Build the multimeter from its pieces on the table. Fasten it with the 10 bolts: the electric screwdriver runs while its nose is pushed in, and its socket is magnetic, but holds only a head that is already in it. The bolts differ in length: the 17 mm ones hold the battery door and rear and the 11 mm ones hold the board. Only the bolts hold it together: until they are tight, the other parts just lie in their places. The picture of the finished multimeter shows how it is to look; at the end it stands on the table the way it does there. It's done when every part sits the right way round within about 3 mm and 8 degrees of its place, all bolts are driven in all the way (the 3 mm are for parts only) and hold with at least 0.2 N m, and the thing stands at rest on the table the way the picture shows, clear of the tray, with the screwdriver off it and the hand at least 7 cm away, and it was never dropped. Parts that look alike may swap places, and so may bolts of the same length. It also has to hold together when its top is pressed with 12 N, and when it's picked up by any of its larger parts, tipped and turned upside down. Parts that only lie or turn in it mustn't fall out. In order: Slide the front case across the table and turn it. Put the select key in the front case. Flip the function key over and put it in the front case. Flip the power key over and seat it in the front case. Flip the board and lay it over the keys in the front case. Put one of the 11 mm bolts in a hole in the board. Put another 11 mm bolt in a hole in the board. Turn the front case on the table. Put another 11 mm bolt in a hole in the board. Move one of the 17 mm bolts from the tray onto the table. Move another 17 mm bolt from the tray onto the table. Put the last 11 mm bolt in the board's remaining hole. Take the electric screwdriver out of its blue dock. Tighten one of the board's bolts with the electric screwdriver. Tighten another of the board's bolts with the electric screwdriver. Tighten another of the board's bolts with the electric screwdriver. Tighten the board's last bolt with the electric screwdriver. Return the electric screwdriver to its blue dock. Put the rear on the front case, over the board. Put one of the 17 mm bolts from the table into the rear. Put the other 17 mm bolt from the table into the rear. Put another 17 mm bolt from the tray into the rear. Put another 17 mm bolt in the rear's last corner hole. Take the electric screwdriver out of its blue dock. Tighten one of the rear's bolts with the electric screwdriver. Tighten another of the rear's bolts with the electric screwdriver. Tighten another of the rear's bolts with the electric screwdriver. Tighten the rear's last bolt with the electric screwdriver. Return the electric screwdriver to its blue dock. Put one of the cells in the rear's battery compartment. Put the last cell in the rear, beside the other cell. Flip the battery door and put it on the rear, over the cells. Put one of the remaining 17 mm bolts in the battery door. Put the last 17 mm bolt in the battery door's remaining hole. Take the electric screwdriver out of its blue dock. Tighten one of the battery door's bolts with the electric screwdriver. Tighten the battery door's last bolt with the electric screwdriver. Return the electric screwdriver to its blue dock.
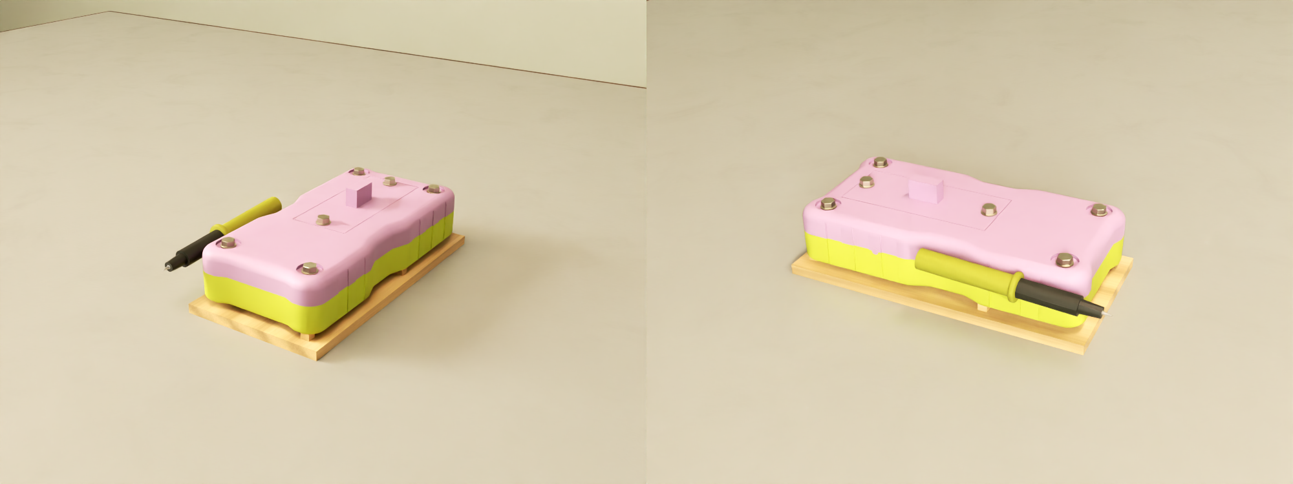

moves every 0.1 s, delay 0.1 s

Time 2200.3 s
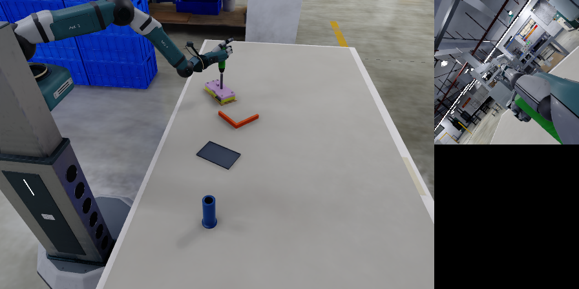C541 R511637583537491592592494462000t568594579i522545578m505544577e418579517

hold
hold
hold
hold
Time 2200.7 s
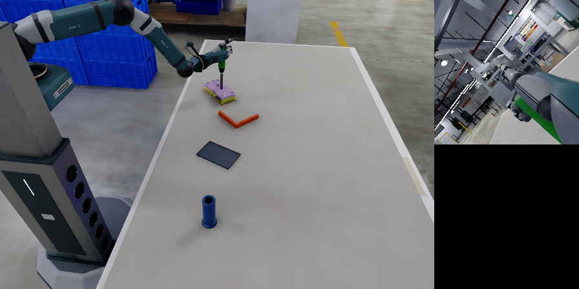C541 R511638583537491592592494462000t568594579i522545578m505544577e418579517

R500507499
hold
hold
hold
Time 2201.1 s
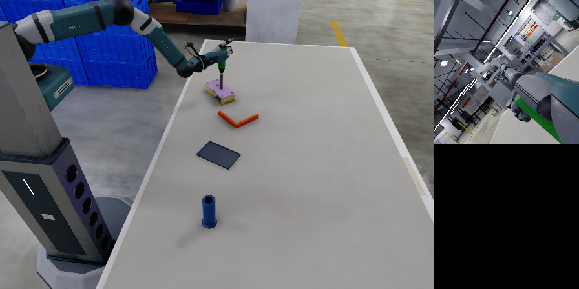C541 R511638583537491592592494462000t568594579i522545578m505544577e418579517

hold
hold
Ri500500493m500501493
Ri500500493
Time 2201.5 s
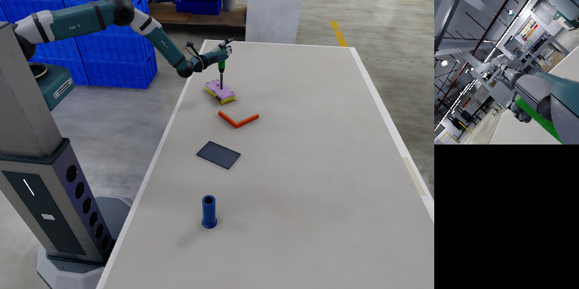C541 R511638583537491592592494462000t568594579i522543577m505543577e418579517

hold
hold
hold
hold
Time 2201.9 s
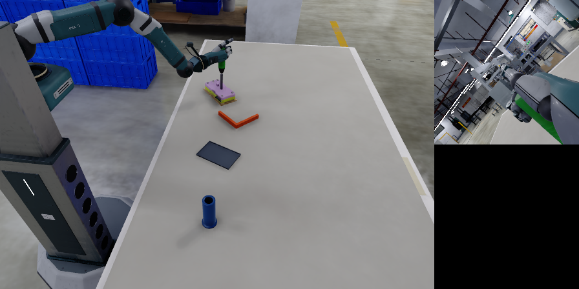C541 R511638583537491592592494462000t568594579i522543577m505543577e418579517

hold
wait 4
R500504500
R499502501
R495503507497499498500
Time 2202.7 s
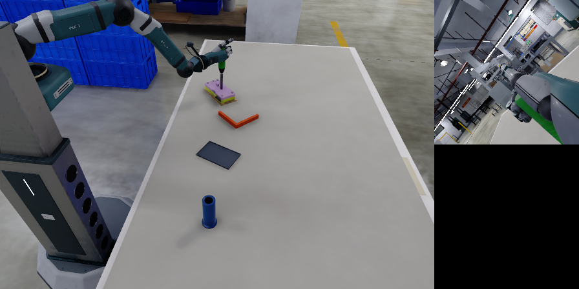C541 R511638583537491592592494462000t567594579i522543577m505543577e418579517

R490506515492499495500
R486509522488498492500
R484512525486498491500
R484514526485497491500
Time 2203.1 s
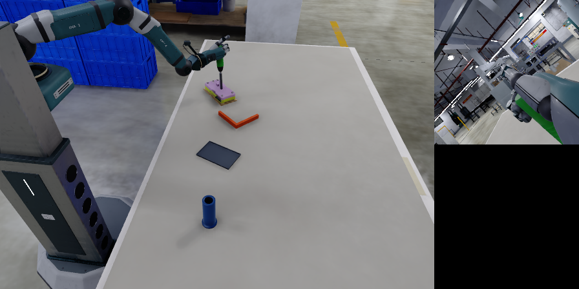C541 R507639589535500594592482465000t567594579i522543577m505543576e416579519

R484516526485497492500
R484518524485497492500
R485519522485498492500
R490513515490498494500
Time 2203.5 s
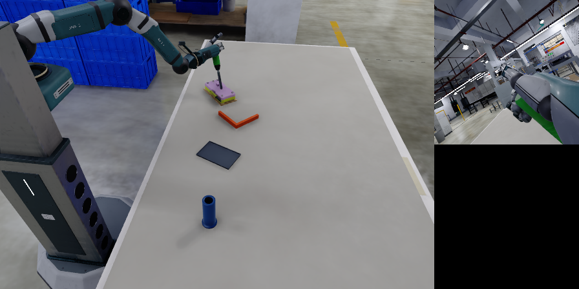C541 R501645599533517593590465474000t567594579i522543577m505543576e414581524

R495505507
R499500501
R500497500
R501490498502500501500
